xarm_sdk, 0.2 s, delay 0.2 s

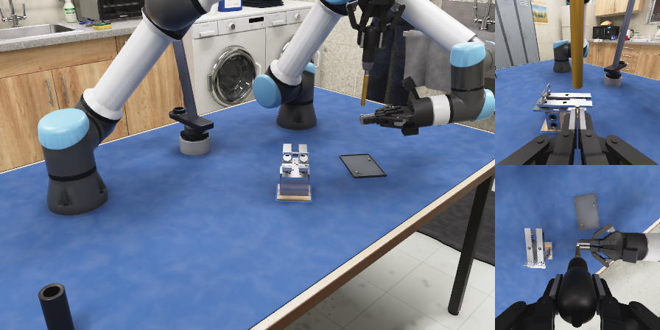R 495 189 396, -4 2 -100, 71 71 -2, 35. L 507 206 187, -70 -70 -14, -71 71 0, 2. Camera 1119 -760 592, -68 59 -44, 66 75 -1
right.set_servo_cartesian([495.4, 188.9, 395.8, -179.0, -2.4, 134.9])
right.set_gripper_position(348)
left.set_servo_cartesian([507.2, 206.5, 187.3, -178.7, -81.7, -136.3])
left.set_gripper_position(17)

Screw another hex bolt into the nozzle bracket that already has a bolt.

right.set_servo_cartesian([495.8, 188.8, 381.5, -178.8, -2.4, 134.9])
right.set_gripper_position(0)
left.set_gripper_position(0)
